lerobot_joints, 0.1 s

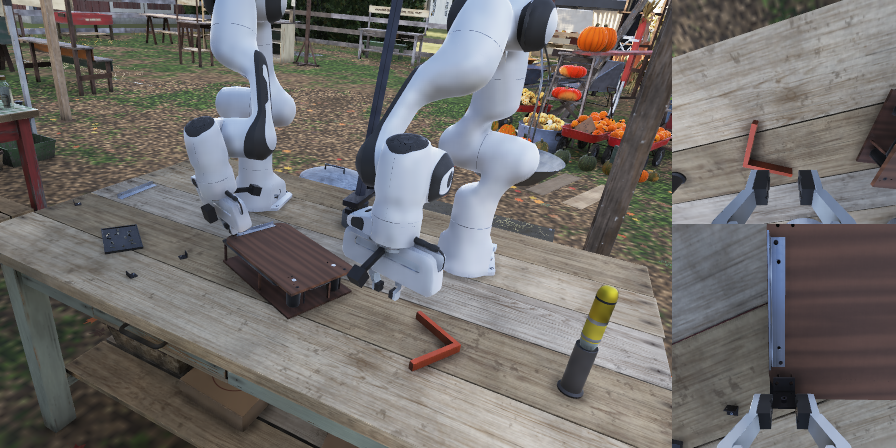R joints 16 6 9 148 16 38 34, 419 -179 109, -24 9 -97, 38 92 -1, 19. L joints 12 7 -6 136 1 37 -9, 560 300 176, 0 1 -100, -26 -97 0, 24. Camera 1263 511 648, -82 -38 -43, -45 89 8
{"right_j1.pos": 15.5, "right_j2.pos": 6.2, "right_j3.pos": 8.7, "right_j4.pos": 148.2, "right_j5.pos": 15.5, "right_j6.pos": 37.5, "right_j7.pos": 33.6, "right_grip.pos": 23, "left_j1.pos": 12.5, "left_j2.pos": 6.6, "left_j3.pos": -5.5, "left_j4.pos": 136.2, "left_j5.pos": 1.1, "left_j6.pos": 37.2, "left_j7.pos": -8.8, "left_grip.pos": 30}

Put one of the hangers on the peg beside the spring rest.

{"right_j1.pos": 15.6, "right_j2.pos": 7.0, "right_j3.pos": 8.7, "right_j4.pos": 148.3, "right_j5.pos": 15.5, "right_j6.pos": 36.5, "right_j7.pos": 33.6, "right_grip.pos": 0, "left_j1.pos": 12.5, "left_j2.pos": 6.6, "left_j3.pos": -5.5, "left_j4.pos": 136.2, "left_j5.pos": 1.1, "left_j6.pos": 37.2, "left_j7.pos": -8.8, "left_grip.pos": 30}
